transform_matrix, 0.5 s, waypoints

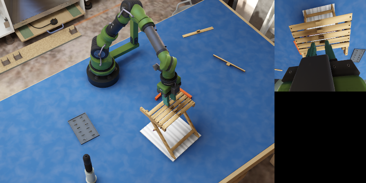R 444 76 240, 12 2 -99, 17 -99 0, 30. Camera 1139 -574 1605, -48 33 -81, 57 82 0
matrix: 0.978 0.168 0.123 0.444 0.166 -0.986 0.024 0.076 0.125 -0.003 -0.992 0.240; gripper: 0.030

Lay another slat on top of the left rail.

matrix: 0.960 0.238 0.147 0.462 0.230 -0.971 0.067 0.180 0.159 -0.031 -0.987 0.262; gripper: 0.027
